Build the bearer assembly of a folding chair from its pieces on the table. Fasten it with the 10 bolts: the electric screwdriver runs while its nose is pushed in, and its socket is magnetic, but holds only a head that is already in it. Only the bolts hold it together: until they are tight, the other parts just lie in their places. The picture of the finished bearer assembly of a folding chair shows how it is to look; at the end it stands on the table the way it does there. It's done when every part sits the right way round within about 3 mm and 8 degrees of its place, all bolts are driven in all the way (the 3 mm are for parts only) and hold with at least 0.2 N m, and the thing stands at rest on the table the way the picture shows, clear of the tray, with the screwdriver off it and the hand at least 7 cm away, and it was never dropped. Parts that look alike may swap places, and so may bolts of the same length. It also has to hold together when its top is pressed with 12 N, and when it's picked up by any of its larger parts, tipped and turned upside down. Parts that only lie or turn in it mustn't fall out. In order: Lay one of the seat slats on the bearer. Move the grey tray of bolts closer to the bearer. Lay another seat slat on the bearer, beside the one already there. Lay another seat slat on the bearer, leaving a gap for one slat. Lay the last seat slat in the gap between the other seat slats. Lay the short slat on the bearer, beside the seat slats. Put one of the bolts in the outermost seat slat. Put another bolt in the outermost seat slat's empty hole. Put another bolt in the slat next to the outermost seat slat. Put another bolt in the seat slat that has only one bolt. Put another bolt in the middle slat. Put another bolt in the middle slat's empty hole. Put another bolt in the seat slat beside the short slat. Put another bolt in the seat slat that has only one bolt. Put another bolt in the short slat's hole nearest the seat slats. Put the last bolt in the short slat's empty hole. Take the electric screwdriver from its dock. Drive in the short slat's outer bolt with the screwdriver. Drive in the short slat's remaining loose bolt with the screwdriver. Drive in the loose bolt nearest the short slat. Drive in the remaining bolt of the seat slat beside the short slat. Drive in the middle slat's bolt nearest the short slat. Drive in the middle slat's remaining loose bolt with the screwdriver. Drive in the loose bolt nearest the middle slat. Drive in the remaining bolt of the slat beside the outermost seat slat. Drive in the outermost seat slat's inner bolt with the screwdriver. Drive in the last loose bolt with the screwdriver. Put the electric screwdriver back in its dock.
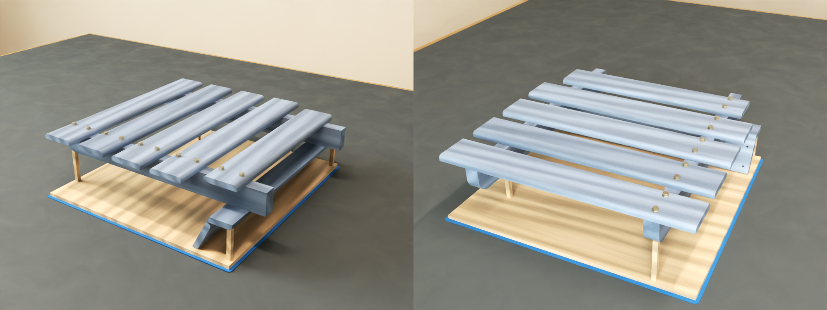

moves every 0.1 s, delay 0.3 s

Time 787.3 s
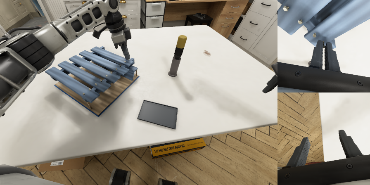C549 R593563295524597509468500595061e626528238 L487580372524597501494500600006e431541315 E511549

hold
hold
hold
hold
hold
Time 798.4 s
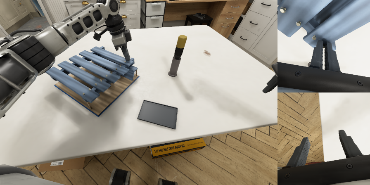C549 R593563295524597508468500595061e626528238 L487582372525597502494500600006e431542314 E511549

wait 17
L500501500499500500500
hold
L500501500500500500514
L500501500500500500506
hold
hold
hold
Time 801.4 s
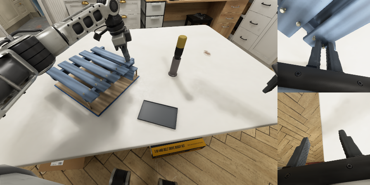C549 R593563295524597508468500595061e626528238 L487582371525597501494500600012e431542314 E511549

L499481500
L500481500
L500483499
L500487499
L499494500
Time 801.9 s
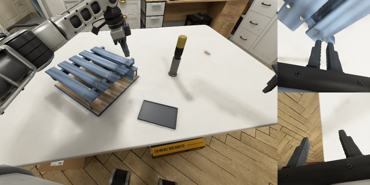C549 R593563295524597508468500595061e626528238 L487576372525597501494500600012e431540315 E511549

hold
L500500500
hold
hold
hold
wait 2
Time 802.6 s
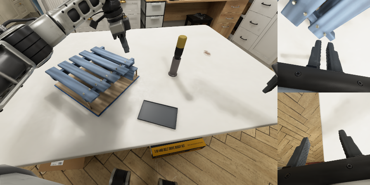C549 R593563295524597508468500595061e626528238 L487571371525597501494500600012e432537315 E511549

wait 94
R500499500 L500499500
R500494500e500494500 L500494500e500493500
R500486500e500486500 L500486500e500484500
R500480500e500479500 L500479500e500478500
R500479500e500477500 L500478500e500478500
R500481500e500480500 L500482500
R500488500 L500489500
hold
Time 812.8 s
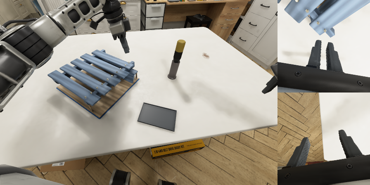C549 R593564295524597508468500595061e626527238 L487572371525597501494500600012e432536315 E511549

hold
hold
hold
hold
hold
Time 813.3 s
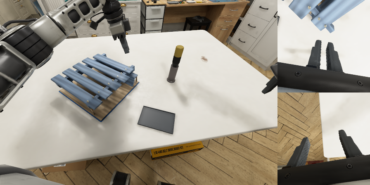C549 R593564295524597508468500595061e626529238 L487572371525597501494501600012e432537315 E511549

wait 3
B500500501
R498500502 L497500500 B500500509
R494500507500498500500 L489500499500498500500 B500500522
R488500514500496500500 L477500498500495500500 B500500537
R484500518500494500500 L469500497500494500500 B500500549
R483500518500494500500 L468500496500494500500 B500500560
R484500516500495500500 L472500496500495500500 B500500568
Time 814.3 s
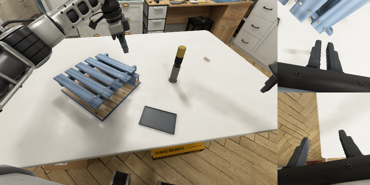C549 R591564296524597509467499594061e625529240 L485571371525597501493500600012e430538315 E511549

R486500514500495500500 L476500496500496500500 B500500573
R490500510500496500500 L482500496499497500500 B500500574
R495499505e497496505 L490500498499498500500 B500500573
R500499501 L499500499e498498500 B500500568
R504499497501501500500 L506500501500501500500 B500500560
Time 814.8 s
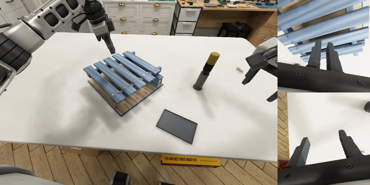C549 R584564305523597511458500591061e622529251 L470572369524597504484500599012e418540311 E511549

R508500492501503500500 L514498503500503500500 B500500549
R512501487500504500500 L522500503500504500500 B500500536
R516500484500505500500 L528500504500505500500 B500500522
R518500481500506500500 L532500504500506500500
R517500481500506500500 L532500504500506501500
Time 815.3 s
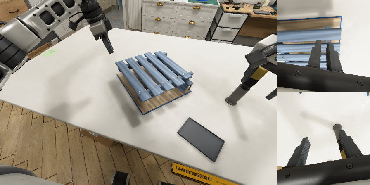C549 R584563305523597511458499591061e622526250 L471571370525597503484501599012e418538311 E511549

R513500485500505500500 L525500503501505501500
R507500491 L514500502
R502500496 L505500501
R501500499 L502500500
hold
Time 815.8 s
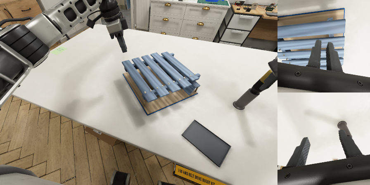C549 R592563296524597509467499594061e625527239 L485571371524597501494501600012e431537315 E511549

hold
L500500500
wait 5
E498500
E483500
E455500
E425500
